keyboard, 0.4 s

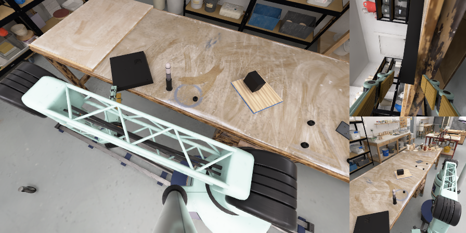R -403 785 546, -14 -1 99, 0 100 1, 74. Base. Head 0 65. Camera 803, 0 91 42, 100 0 0

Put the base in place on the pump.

> a7 w28
